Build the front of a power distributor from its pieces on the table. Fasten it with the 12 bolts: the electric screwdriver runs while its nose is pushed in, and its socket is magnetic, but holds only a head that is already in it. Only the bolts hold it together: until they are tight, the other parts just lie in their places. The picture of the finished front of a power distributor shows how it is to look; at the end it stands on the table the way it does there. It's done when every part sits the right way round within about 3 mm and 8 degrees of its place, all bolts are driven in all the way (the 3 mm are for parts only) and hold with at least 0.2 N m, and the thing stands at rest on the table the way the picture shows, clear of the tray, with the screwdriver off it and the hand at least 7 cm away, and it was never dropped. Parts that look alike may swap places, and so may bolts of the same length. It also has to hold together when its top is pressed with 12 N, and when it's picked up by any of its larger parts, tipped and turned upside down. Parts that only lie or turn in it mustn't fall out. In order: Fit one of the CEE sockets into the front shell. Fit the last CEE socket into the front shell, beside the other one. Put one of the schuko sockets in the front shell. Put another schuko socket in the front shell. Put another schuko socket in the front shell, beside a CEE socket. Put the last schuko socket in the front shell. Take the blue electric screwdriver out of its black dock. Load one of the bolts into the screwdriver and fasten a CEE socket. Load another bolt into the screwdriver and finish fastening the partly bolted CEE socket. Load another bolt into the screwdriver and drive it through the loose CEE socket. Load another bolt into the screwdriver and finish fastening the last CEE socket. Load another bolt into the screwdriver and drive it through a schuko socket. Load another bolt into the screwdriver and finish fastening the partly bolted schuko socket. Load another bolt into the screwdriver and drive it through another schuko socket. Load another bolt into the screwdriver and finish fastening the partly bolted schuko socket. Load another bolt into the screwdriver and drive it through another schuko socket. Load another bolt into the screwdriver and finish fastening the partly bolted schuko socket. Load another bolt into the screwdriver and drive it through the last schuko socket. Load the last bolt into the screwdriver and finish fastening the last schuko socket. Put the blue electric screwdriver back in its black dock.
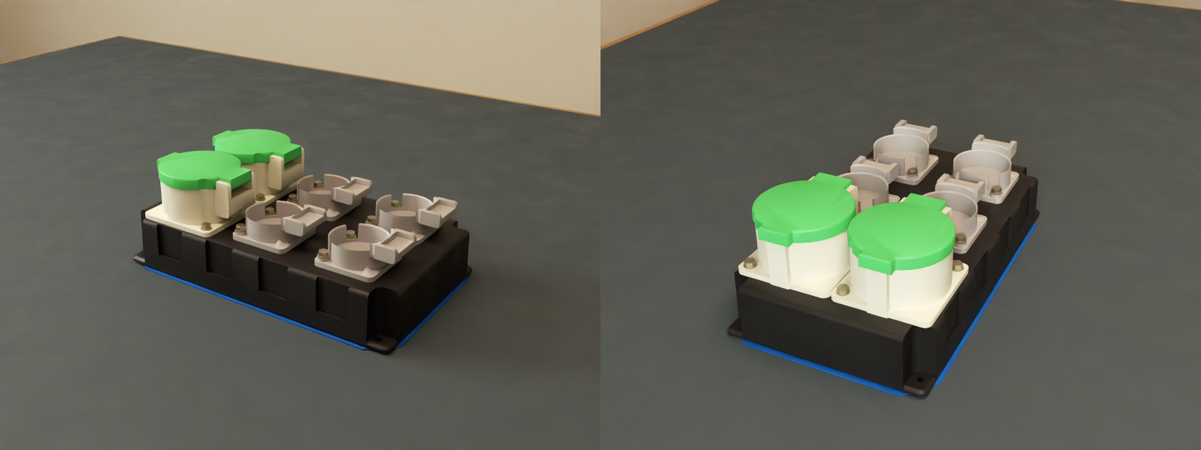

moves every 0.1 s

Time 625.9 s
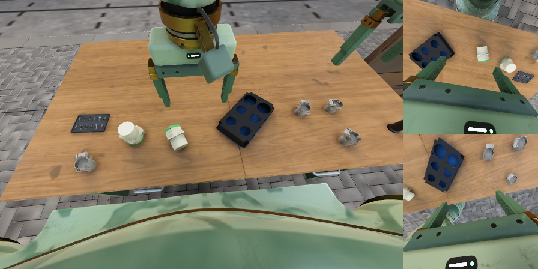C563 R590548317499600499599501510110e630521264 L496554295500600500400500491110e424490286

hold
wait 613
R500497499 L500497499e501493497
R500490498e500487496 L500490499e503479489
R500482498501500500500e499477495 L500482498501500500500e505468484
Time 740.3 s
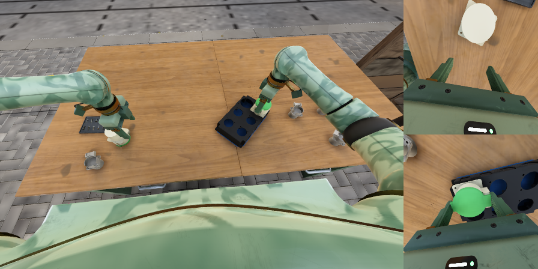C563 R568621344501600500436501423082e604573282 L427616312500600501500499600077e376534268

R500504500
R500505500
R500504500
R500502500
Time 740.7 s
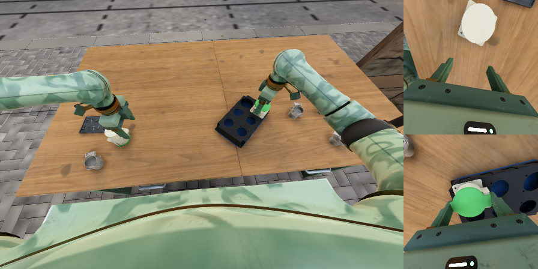C563 R568623344501600500436501423082e604574282 L427616312500600501500499600077e376534268

hold
hold
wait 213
L497500499500499500500
L492500499500496500500
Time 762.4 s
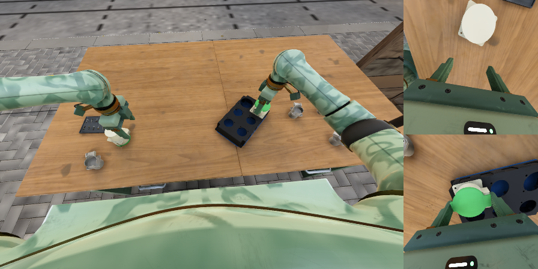C563 R568623344501600500436501423082e604574282 L427616312500600501499499600077e376534268

L482500499500492500500
L472501500500487500500
L467501500500484500500
L466501499500484500500
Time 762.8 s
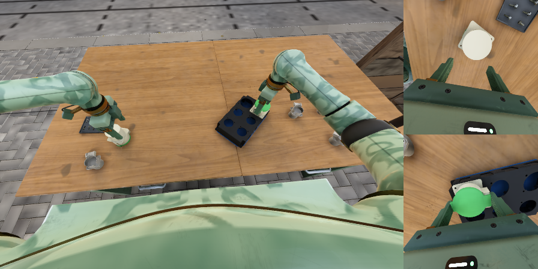C563 R568623344501600500436501423082e604574282 L417617312500600501483499598077e372534261

L473500499500487500500e492496487
L481499499500491501500
L490499500500496501500
hold
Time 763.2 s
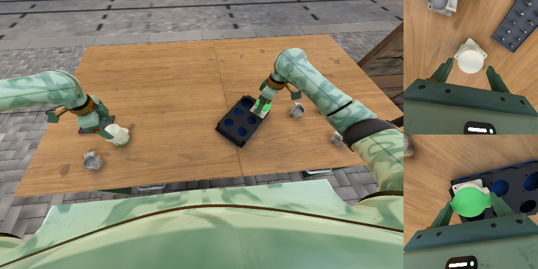C563 R568622344501600500436501423082e604573281 L408615311499600501469499595077e369532256

hold
L500500500
hold
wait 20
R500501500500500500514
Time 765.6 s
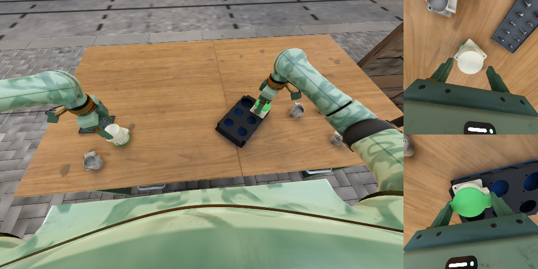C563 R568622344501600500436501423082e604574282 L408616311499600501469499595077e369532257

R500502500500500500511 L500501499
L500502499500499500500
L500503499
L500504499
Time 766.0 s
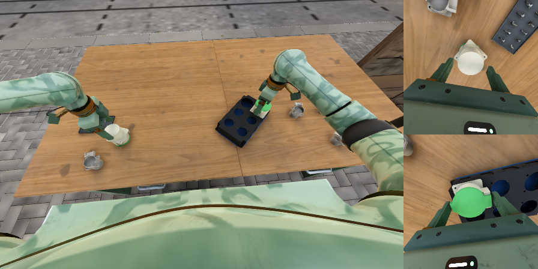C563 R568623344501600500436501423093e604574281 L408617311499600501469499595077e369532256

L500505500
L500506500
R500498500 L500505499
R500496499 L500504499
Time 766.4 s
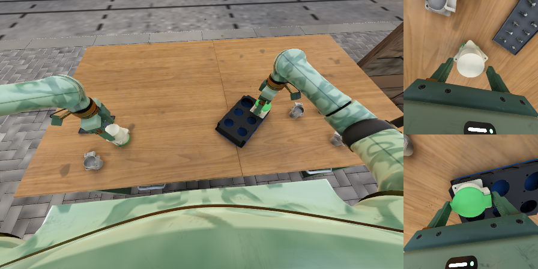C563 R568623344501600500436501423093e604574281 L408619311499600501469499595077e369533257

R500494499 L500504499
R500494499 L500505499
R500494500 L499506499
R500493500 L499506499
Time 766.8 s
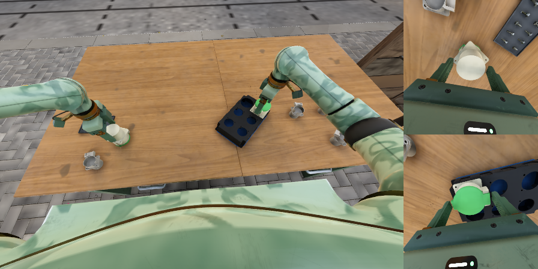C563 R568621344501600500436501423093e605573282 L408621311499600501469499595077e369534257

R500493499 L500505499
R500494499 L501505499
R500494499 L500505499
R500494500 L500505499
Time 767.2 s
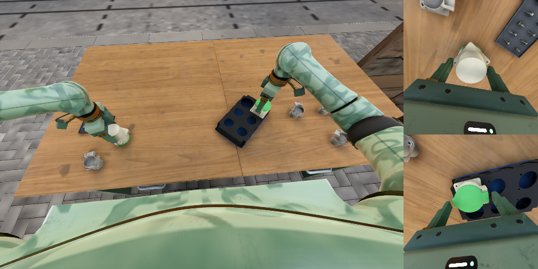C563 R568618343501600500436501423093e605571282 L408624310499600501469499595077e370535258

R500494500 L500505500
R500494499 L501505500
R500494499 L501505500
R500494500 L500505499
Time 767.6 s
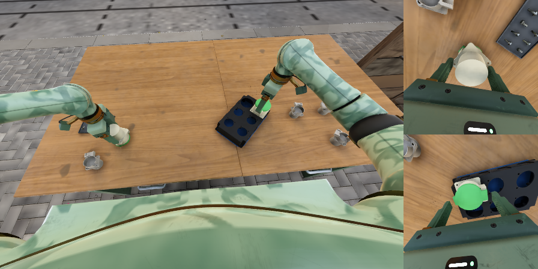C563 R568616343501600500436501423093e606570283 L408626310499600501469499595077e370536259

R500496500 L499504500
hold
hold
L500499499500500500460
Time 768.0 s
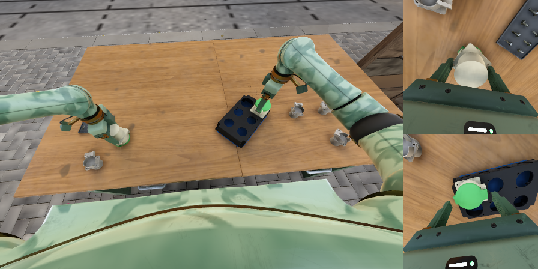C563 R568615344501600500436501423093e606570283 L408627310499600501469499595075e370537259

L500499499500500500460
L500500499499500500460
L500500499500500500490
L500500499500500500490
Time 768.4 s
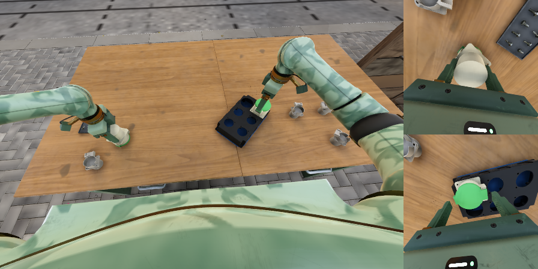C563 R568615344501600500436501423093e606570283 L408627310500600501469499595061e370537259

L500500499500500500490
hold
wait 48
R498498499500501501500 L500496500
R496497497500501503500 L500490500
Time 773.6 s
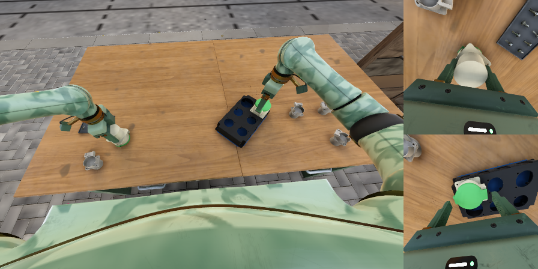C563 R568615343500600500435500424093e606570283 L408627310499600500469499595061e370536259

R490492495499502507500 L504478501501501498500
R483487493498503512500 L510466502502504495500
R476481491497504517500 L520460503503510491500
R471476489496505521500 L532463504505516485500
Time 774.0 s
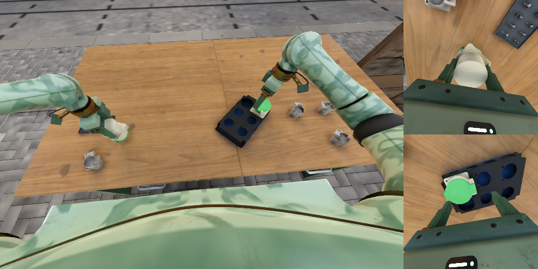C563 R562611341488599499434491426093e608569282 L410617311504600502473499596061e368533255

R469473488495506523500 L541466505508521480500
R468472487495506524500 L546468505510524478500e497498493
R467471486494506524500 L549468505513524477500
R468470486494506525500 L551469505516523476500
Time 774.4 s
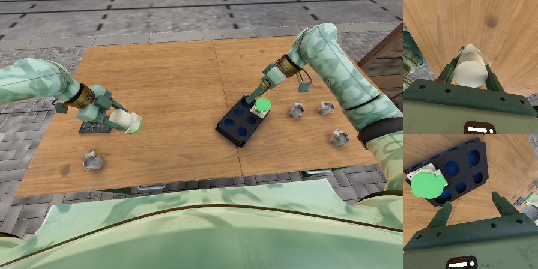C563 R547598336453588494436461434093e610569280 L430602313537592509506488599061e367533253

R468472486494505524500 L550470504519522476500
R468472487493505524500 L549468505520521477500
R467471487493505524500 L549466505521520477500
R467471487493504524500 L550466505522519477500
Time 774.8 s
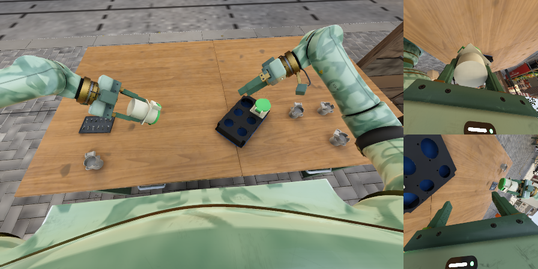C563 R536587331428569491447438443093e610573276 L448591314565575514525461589061e367537252

R468470487492504525500 L550466505524517477500e506516509
R470468488492504525500 L547466504525516477500
R471468489492503524500 L546465503525514477500
R470469488492502524500 L547465504526513477500
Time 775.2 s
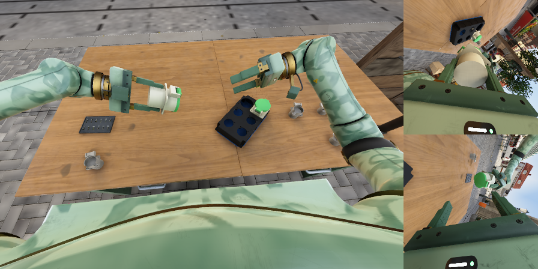C563 R521573326407536490472415454093e605581273 L470576316590540515525423558061e371546257

R472470489492502523500 L547467505526511477500e524551514
R476472490493502521500 L543470504526508478500e532561509
R482478491495502516500 L533475502521505481500e532556503
R488485492497501511500 L521481501515503487500e527541501
